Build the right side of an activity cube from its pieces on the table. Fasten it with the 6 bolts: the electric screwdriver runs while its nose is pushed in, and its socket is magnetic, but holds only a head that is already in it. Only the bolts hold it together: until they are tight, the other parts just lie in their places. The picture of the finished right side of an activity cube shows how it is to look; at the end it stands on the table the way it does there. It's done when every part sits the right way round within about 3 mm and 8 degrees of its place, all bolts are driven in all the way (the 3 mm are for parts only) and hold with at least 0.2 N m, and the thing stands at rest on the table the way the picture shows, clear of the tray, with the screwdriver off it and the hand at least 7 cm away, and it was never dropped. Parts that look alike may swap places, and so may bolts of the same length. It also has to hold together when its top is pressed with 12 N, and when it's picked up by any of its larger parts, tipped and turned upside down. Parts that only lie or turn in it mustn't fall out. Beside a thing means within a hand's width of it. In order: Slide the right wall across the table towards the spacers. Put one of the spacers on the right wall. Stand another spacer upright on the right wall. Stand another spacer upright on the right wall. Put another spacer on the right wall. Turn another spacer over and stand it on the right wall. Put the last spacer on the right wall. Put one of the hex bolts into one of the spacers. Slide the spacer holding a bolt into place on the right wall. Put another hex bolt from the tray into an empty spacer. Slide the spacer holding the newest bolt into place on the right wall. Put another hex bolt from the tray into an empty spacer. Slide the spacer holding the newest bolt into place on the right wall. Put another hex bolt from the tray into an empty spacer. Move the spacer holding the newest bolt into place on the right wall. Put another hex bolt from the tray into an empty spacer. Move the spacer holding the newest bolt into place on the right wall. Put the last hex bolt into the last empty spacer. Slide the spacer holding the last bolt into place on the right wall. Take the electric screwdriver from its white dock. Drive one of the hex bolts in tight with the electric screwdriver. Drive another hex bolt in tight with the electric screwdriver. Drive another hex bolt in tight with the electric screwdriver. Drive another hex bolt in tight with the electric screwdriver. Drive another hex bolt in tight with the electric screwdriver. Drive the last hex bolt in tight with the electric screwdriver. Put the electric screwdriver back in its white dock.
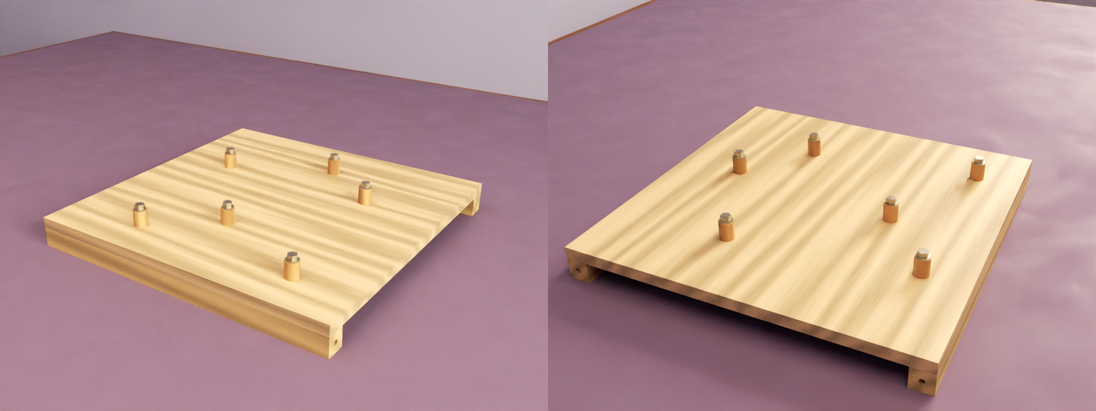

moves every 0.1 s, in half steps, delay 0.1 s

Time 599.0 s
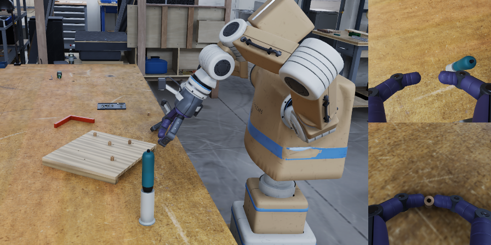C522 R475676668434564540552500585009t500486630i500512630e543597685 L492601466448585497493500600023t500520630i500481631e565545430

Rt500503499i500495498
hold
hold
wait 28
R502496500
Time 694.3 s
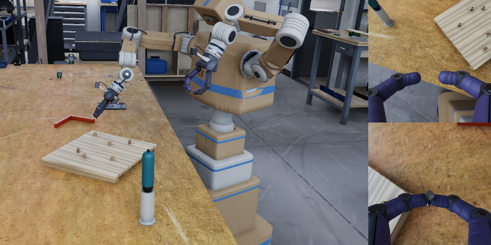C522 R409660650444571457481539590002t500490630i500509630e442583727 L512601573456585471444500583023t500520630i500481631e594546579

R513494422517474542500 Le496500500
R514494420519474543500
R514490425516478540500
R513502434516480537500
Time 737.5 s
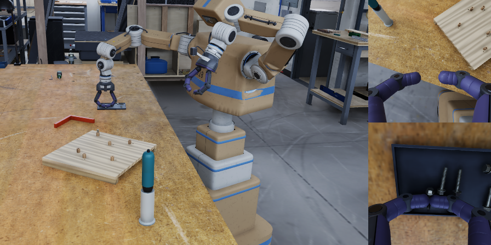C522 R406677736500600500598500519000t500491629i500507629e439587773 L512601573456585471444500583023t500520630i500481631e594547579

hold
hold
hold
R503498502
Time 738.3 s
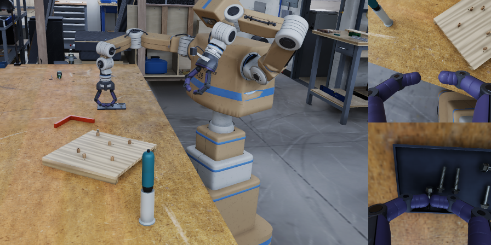C522 R406675737500600501598500519000t500492629i500507629e440588774 L512601573456585471444500583023t500520630i500481631e594547580

R506476490509500501500i500494497
R508482482517500503500t500504498i500493496e490478450
R512490475523500504500t500505498
R514494469526502506500e490476413
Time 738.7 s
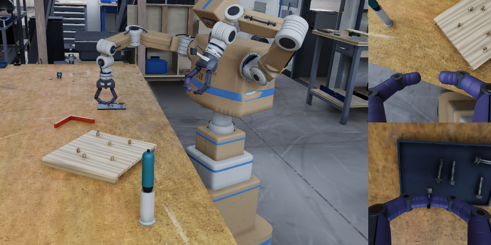C522 R407671733498599511598500519000t500492629i500507630e438583766 L512601573456585470444500583023t500520630i500481631e594548580

R515498470526502506500
R513498473525500505500i500492495e498484408
R511504481521500503500
R507510488514500504500
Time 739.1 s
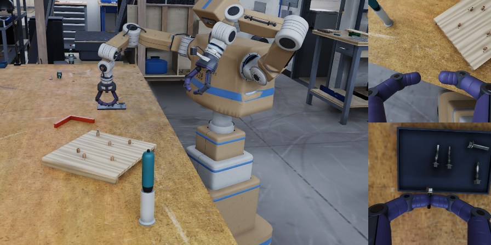C522 R409671728495596528598500518000t500492630i500507630e438580749 L512601573456585471444500583023t500520630i500481631e594546580

R505516496e503506467
R501510498
hold
hold
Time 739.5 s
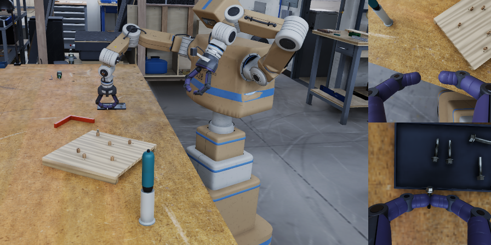C522 R409674728494595531598500518000t500492630i500507630e438581745 L512601573456585471444500583023t500520630i500481631e594548580

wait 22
Rt500504498
hold
hold
hold
hold
hold
hold
hold
hold
hold
hold
hold
hold
hold
Ri500492494
hold
hold
hold
hold
hold
R502500501
R503502499
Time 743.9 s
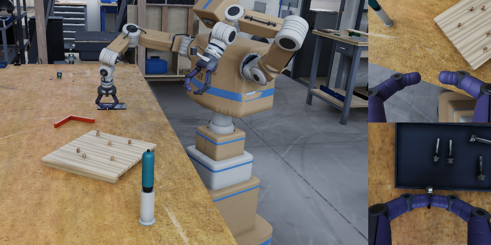C522 R409674728494595531598500518000t500492630i500507630e438581745 L512601573456585471444500583023t500520630i500481631e594548580

R503504499
R503504502t500503498i500493495
R503502502t500501499i500497498
Rt500499500i500501500
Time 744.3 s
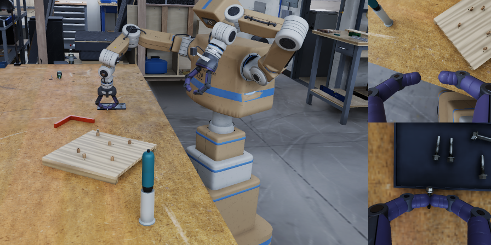C522 R409676727494595531598500518000t500492630i500507630e438582745 L512601573456585471444500583023t500520630i500481631e594548580

R502498501t500497500i500503500
hold
hold
Rt500497500i500504500
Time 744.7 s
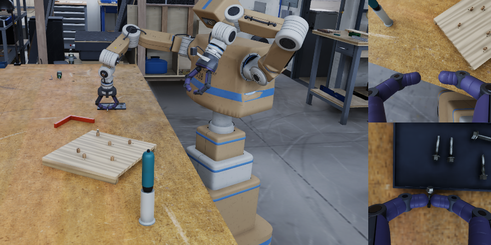C522 R409676727494595531598500518004t500489630i500510630e438582745 L512601573456585471444500583023t500520630i500481631e594548580

Rt500497500
hold
hold
hold
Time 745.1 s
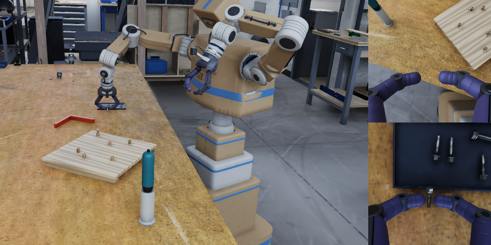C522 R409676727494595531598500518010t500486630i500513630e438582745 L512601573456585471444500583023t500520630i500481631e594548580

R502498501494500499500
R502498501486500496500
R501498503474500494500
R502498504463500492500
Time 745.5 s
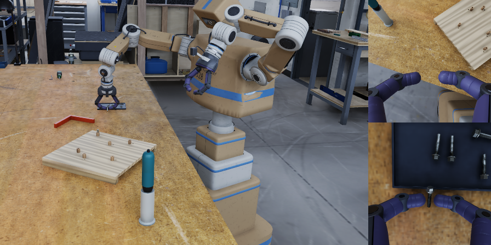C522 R409676727497598521598499518010t500486630i500513630e437581752 L512601573456585471444500583023t500520630i500481631e594548580

R502500504457500494500
R501500503456500493500
R501500503465500493500
R501500503474500494500
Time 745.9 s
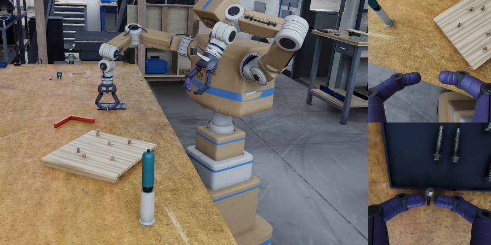C522 R409677727502600493598500518010t500486630i500513630e439584771 L512601573456585471444500583023t500520630i500481631e594548580

R502498501486500496500
hold
hold
hold
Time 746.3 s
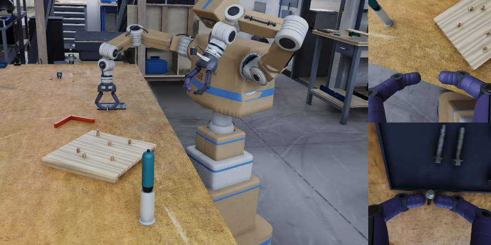C522 R409677726503599487598499518010t500486630i500513630e440585774 L512601573456585471444500583023t500520630i500481631e594548580

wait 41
R503498499
R504502500
R504502500
hold
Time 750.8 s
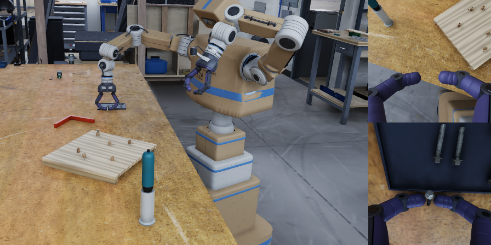C522 R410677726503599487598499518010t500486630i500513630e440585774 L512601573456585471444500583023t500520630i500481631e594548580

hold
R502498501i500500501
Rt500499501
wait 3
Ri500501500
hold
hold
R503500499
hold
R502502501
hold
hold
Ri500500501
Rt500501501i500498501
Rt500501500i500498499
Rt500503499i500495498
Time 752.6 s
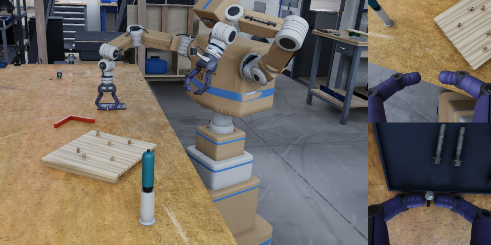C522 R410678726503599487598499518009t500487629i500512630e440585774 L512601573456585471444500583023t500520630i500481631e594548580

Rt500505498i500493496
R504498500
R504498500i500495498
Ri500496499
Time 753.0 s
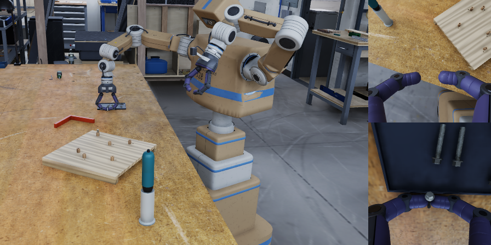C522 R410678726503599487598499518001t500490628i500508628e440585774 L512601573456585471444500583023t500520630i500481631e594548580

R502500501t500502500i500497500
Rt500501500i500498500
R502502501t500500501i500499500
Ri500500501
Rt500499501
Rt500500501
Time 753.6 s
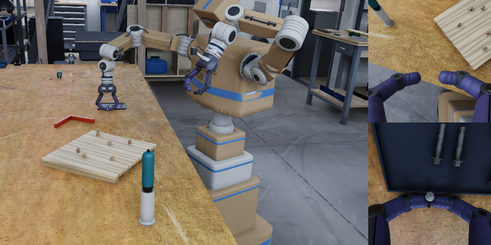C522 R410678726503599487598499518001t500491628i500509629e440585774 L512601573456585471444500583023t500520630i500481631e594548580

R502500501t500502500i500497499
Rt500503499i500495498
hold
Rt500503499i500494497
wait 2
Ri500494498
hold
Re499568509
Le497498498
Rt500504499e500536504
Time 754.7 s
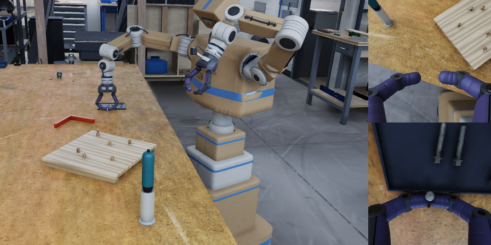C522 R410678726503599487598500518000t500491628i500508628e440593775 L513602573456585471444500583023t500520630i500481631e594549580

Le496488495
Ri500494497e499508497
Le497494498
R503502502e499508497
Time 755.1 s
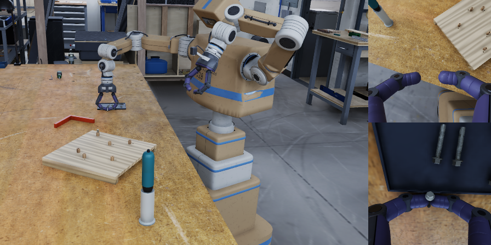C522 R410678726503599487598499518000t500491628i500508628e440593775 L513602573456585471444500583023t500520630i500481631e594548580

hold
hold
hold
hold
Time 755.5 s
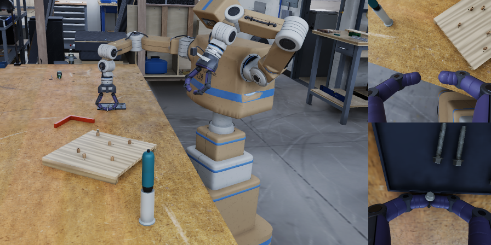C522 R410678726503599487598499518000t500491628i500508629e440593775 L512601573456585471444500583023t500520630i500481631e594548580

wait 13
R503498502t500503500i500495499
R503492502t500502500i500497499
R503480499i500497499
R503460495496496502500t500501500i500497499
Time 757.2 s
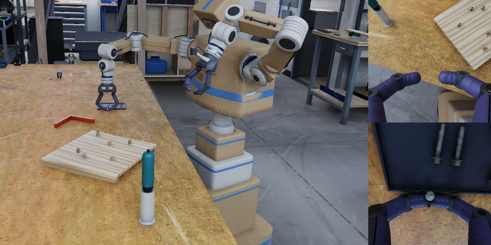C522 R410677726503599487598499518001t500491629i500508630e440593776 L512601573456585471444500583023t500520630i500481631e594548580

R505454480494488506500i500498499
R508464463492478509500
R511472442489468515500e496484486
R513472426488458521500i500498499
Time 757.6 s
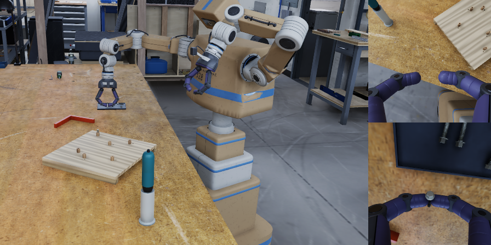C522 R411669719499598482594507532002t500491630i500509630e440590776 L512601573456585471444500583023t500520630i500481631e594548580

R515472419486454524500
R517476412487452527500
R515474414487454527500
R516472414488454528500i500499499
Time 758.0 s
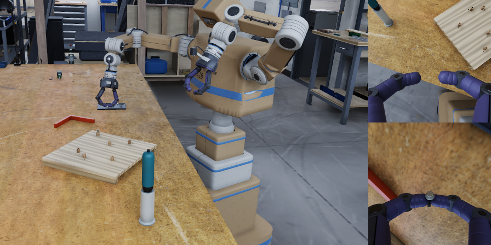C522 R413664701489595471576527560002t500491630i500509630e439588771 L512601573456585471444500583023t500520630i500481631e594547580

R515474414489454531500t500501499
R515476414491454532500
R517482415492456533500
R516488417494458534500e493496452
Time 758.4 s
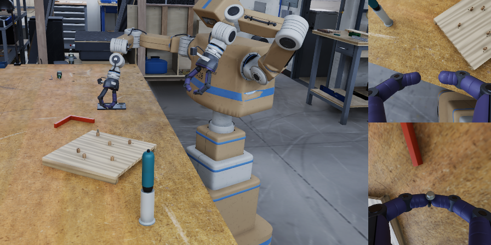C522 R416660682480590461544544578002t500491629i500509630e437587763 L512601573456585471444500583023t500520630i500481631e594547580

R517492415495458536500 Le496508502
R517492415497458537500e497500445
R519494416497460537500 Le496504502
R517490415496462539500e502502441
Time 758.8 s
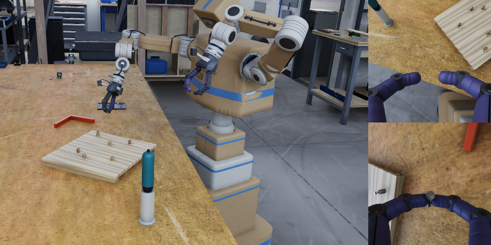C522 R419658663471582451506553585002t500491629i500509630e437587752 L512601573456585470444500583023t500520630i500481631e594547580

R520498419499462541500 Le495508501
R519490416501464542500e508502435
R522490415501466542500 Le496492495
R525500417503466543500e514514429
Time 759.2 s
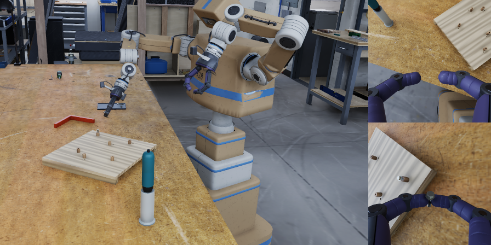C522 R423657645462572442468548582002t500491629i500509630e438588738 L513601573456585470444500583023t500520630i500481631e594547580

R522500418504468544500
R521488413503468546500
R524496419505470547500
R523496421505472547500
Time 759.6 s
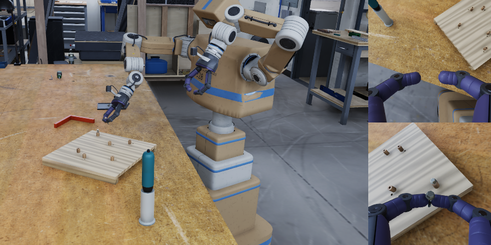C522 R427656626454561435437529572002t500491629i500509630e443589722 L513601573456585471444500583023t500520630i500481631e594548580

R523496421506474545500
R523498421506478541500
R521498424504484533500
R519498432502490520500
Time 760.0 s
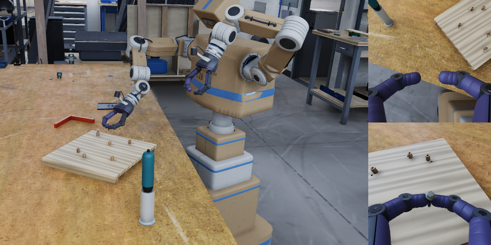C522 R431656609449550430421505561002t500491629i500509630e452590707 L513601573456585471444500583023t500520630i500481631e594548580

R513504445500494512500
R508512467
R504516486
hold
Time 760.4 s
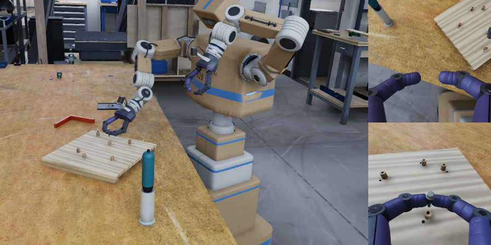C522 R433658600448548429419500559002t500491629i500509630e459594700 L513601573456585471444500583023t500520630i500481631e594548580

hold
hold
hold
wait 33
Ri500498500
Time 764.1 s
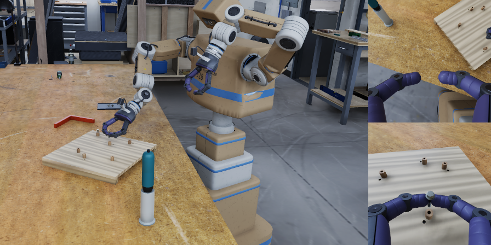C522 R433658600448548429419501559002t500491629i500509630e459595700 L513601573456585471444500583023t500520630i500481631e594548580

hold
hold
hold
Ri500498499
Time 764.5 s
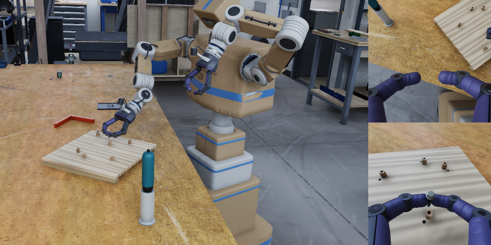C522 R433658600448548429419501559002t500491629i500509630e459595700 L513601573456585471444500583023t500520630i500481631e594548580

hold
hold
hold
Rt500501500
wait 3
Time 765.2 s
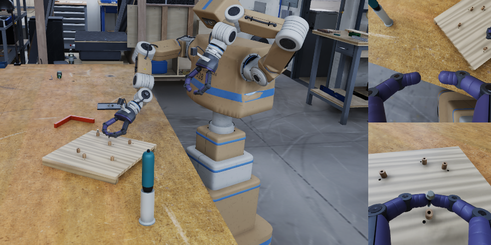C522 R433658600448548429419501559002t500491630i500509630e459595700 L513601573456585471444500583023t500520630i500481631e594548580

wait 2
R502498504
R503500506
R504504509
R502510508
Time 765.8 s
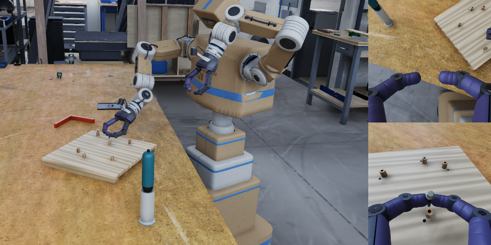C522 R434659601448548429419501559002t500491630i500509630e458595700 L513601573456585471444500583023t500520630i500481631e594548580

R501512505
R502508504
R502502504
R501500503
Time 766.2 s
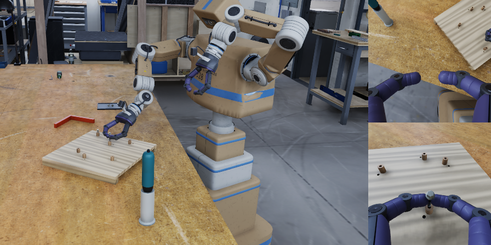C522 R434661601448548429419501559002t500491630i500509630e458596700 L513601573456585471444500583023t500520630i500481631e594548580

R501498503
hold
hold
hold
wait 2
